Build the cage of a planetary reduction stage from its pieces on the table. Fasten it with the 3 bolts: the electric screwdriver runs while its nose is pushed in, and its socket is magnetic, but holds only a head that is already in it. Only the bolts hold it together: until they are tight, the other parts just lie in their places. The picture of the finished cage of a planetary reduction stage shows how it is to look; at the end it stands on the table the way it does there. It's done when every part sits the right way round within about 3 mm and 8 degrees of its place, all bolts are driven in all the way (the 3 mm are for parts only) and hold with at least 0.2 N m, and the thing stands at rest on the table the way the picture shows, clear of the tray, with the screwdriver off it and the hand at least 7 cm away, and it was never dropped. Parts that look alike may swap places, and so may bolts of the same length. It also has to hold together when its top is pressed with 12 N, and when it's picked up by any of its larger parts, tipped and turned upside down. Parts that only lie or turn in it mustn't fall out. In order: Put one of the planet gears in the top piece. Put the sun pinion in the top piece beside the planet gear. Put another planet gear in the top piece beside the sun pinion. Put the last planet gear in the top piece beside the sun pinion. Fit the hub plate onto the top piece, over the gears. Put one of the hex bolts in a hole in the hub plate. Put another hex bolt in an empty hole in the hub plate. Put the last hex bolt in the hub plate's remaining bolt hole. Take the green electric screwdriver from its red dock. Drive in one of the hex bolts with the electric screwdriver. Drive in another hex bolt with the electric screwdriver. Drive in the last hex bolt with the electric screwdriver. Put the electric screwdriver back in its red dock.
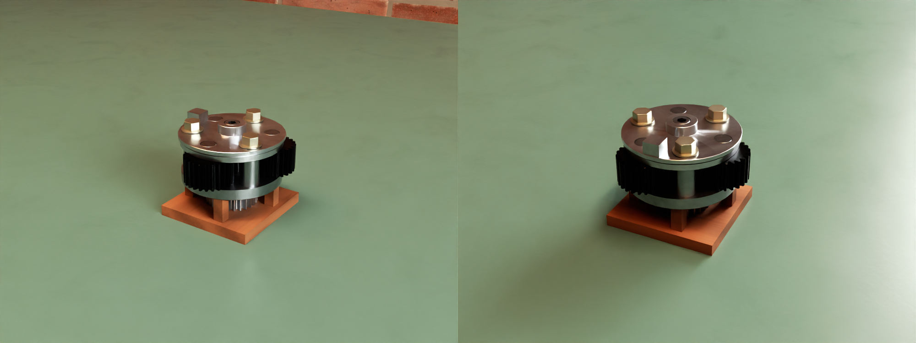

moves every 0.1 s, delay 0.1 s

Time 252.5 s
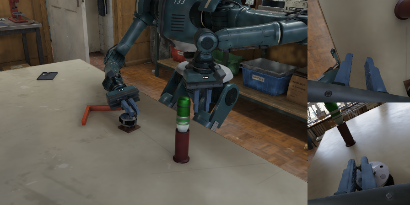C523 R484607482544519412410515458011e454596605 L536599468501600501401501484024e610536474

hold
R499505499
hold
R500506499
hold
R501505500
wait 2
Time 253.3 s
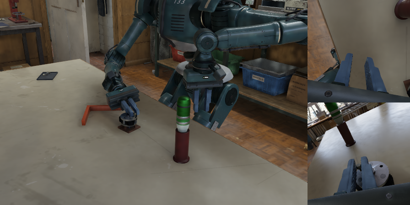C523 R484608482544519412410515458011e454597605 L536599468501600501401501484024e610536474

R500506501
R500505500
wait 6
R500506500
R500508500
R500510500
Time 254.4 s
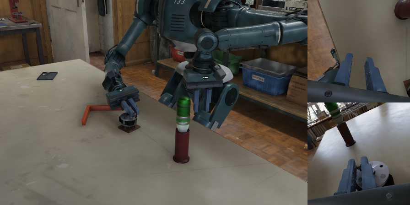C523 R484608482544518412410515458011e454597605 L536599468501600501401501484024e610536474

R500500500500500500500
R500501500502500500500
hold
hold
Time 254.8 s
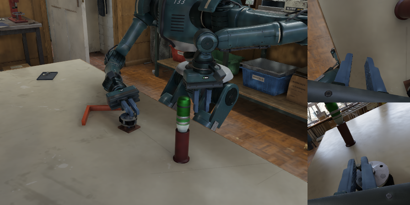C523 R484608482544519412410515458011e453596605 L536599468501600501401501484024e610536474

hold
hold
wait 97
R500501500501500500507
hold
